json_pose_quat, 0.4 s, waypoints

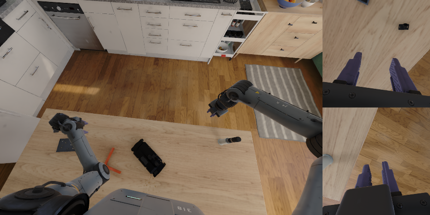R 509 -279 176, 0 0 -100, 77 64 0, 24. L 272 577 90, 1 1 -100, 91 42 1, 56. Base. Head 10 68. Camera 216 10 864, 37 7 -93, 18 -98 0
{"right": {"position": [0.509, -0.279, 0.176], "rotation": [0.001, -0.424, -0.906, 0.001], "gripper": 0.024}, "left": {"position": [0.272, 0.577, 0.090], "rotation": [0.002, 0.541, 0.841, 0.006], "gripper": 0.056}, "base": [0.000, 0.000, 0.000], "head": [0.176, 1.185]}

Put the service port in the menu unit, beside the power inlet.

{"left": {"position": [0.291, 0.665, 0.084], "rotation": [0.001, 0.466, 0.885, -0.001]}, "head": [0.179, 1.186]}
